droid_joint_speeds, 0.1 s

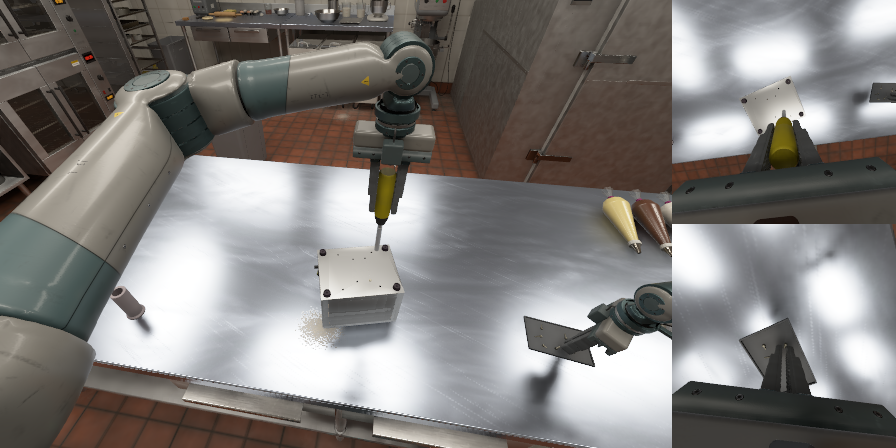R joints 83 66 -123 87 -86 42 150, 543 -530 17, 9 10 -99, -74 67 0, 8. L joints 96 13 -83 91 -85 99 79, 596 -14 374, 1 0 -100, 0 -100 0, 33. Torso joints 782. Camera 138 10 752, 71 11 -69, 15 -99 0

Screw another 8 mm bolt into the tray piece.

[-0.02, -0.01, 0.01, -0.03, 0.04, 0.00, -0.04, 0.96, 0.00, 0.00, 0.00, 0.00, 0.00, 0.00, 0.00, 0.82, 0.000]
